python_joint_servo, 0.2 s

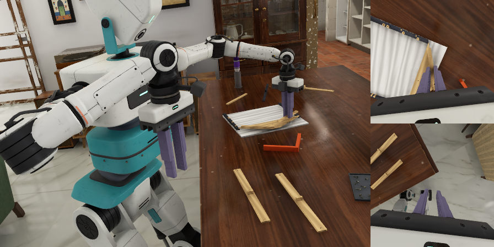R joints 101 56 -75 117 -73 108 73, 375 -242 268, 0 0 -100, -16 -99 0, 27. L joints 90 82 -104 68 -85 77 -124, 389 640 55, 0 0 -100, 95 -32 0, 11. Torso joints 319. Base. Camera 795 -831 663, -50 78 -37, 86 49 -13
right.servo_j([1.767, 0.982, -1.308, 2.035, -1.268, 1.892, 1.277])
right.gripper.move(0.027)
left.servo_j([1.575, 1.436, -1.818, 1.189, -1.481, 1.345, -2.157])
left.gripper.move(0.011)
torso.move(0.319)
base.move(0.000, 0.000, 0.000)

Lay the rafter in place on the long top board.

right.servo_j([1.767, 0.983, -1.308, 2.034, -1.267, 1.891, 1.276])
left.servo_j([1.564, 1.434, -1.821, 1.178, -1.474, 1.334, -2.167])
left.gripper.move(0.000)
